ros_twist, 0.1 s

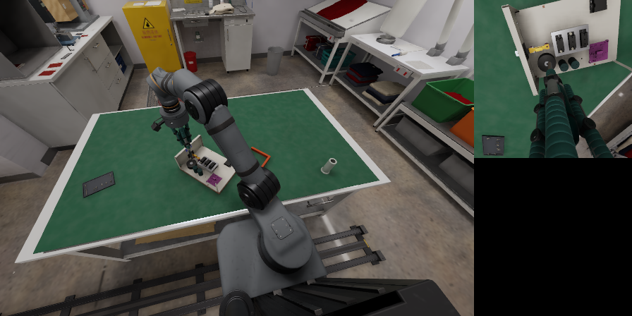R 569 278 202, -1 -2 -100, -26 -97 2, 30. Base. Camera 12 153 771, 58 -13 -80, -22 -98 0

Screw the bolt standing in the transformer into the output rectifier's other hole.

twist: {linear: {x: 0.036, y: -0.153, z: 0.027}, angular: {x: 0.00, y: 0.00, z: 0.00}}
gripper: {position: 0.001}
cmd_vel: {linear: {x: 0.000, y: 0.000}, angular: {z: 0.00}}
